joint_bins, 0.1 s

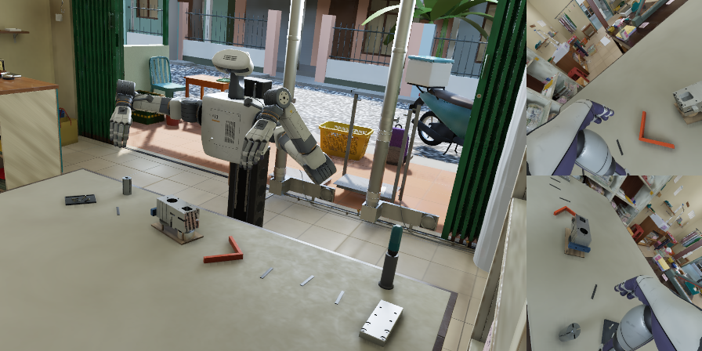R joints 84 79 -62 126 95 -70 9, 448 -267 236, 6 -1 -100, 77 63 4, 96, tips 15 -12 123, 21 106 124, 4 106 125, -13 107 122, -28 104 102. L joints 64 58 -17 110 66 -112 28, 503 370 315, 0 0 -100, -100 0 0, 96, tips 15 12 123, 21 -106 124, 4 -106 125, -13 -107 122, -28 -104 102. Torso joints 579. Base. Camera 1747 1083 778, -83 -45 -34, -50 86 9

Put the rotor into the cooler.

128 128 128 128 130 126 128 255 128 128 128 128 128 128 128 128 128 128 128 128 128 128 128 128 128 128 128 128 128 128 255 128 128 128 128 128 128 128 128 128 128 128 128 128 128 128 128 128 128 128
